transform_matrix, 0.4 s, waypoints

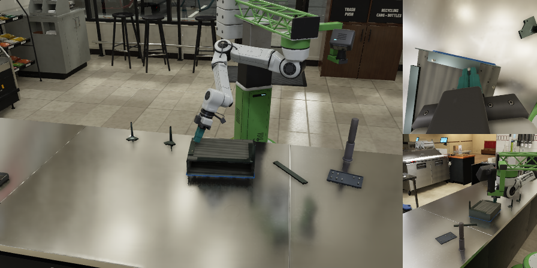R 373 -524 102, 7 -41 -91, -100 2 -8, 6. Base. Camera 1940 -1019 965, -85 28 -45, 32 95 -1
matrix: -0.051 -0.996 0.069 0.373 -0.914 0.019 -0.405 -0.524 0.403 -0.084 -0.912 0.102; gripper: 0.006
base: 0.000 0.000 0.000

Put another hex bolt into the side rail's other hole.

matrix: -0.052 -0.996 0.069 0.373 -0.914 0.019 -0.405 -0.524 0.402 -0.084 -0.912 0.100; gripper: 0.000
